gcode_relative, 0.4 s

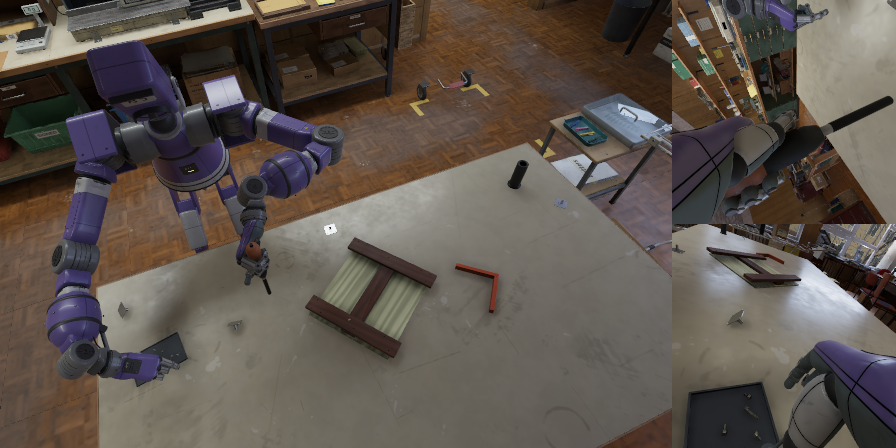R 607 -220 43, -20 10 -97, 48 88 -1, 46, tips 16 6 122, 15 90 125, 6 44 74, -10 41 66. L 626 148 311, 86 39 -32, -38 92 9, 0, tips 65 -96 78, 22 -31 75, 5 -27 67, -11 -26 63. Base. Camera 1136 154 1119, -58 19 -79, 37 93 -5

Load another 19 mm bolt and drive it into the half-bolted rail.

T1 G91 G1 X0.0 Y0.0 Z0.0 A0.0 B0.0 C0.0 S21.2
T1 M100 (thumb) 1.6 15.6 -11.3
T1 M100 (index) 1.2 -16.6 -13.7
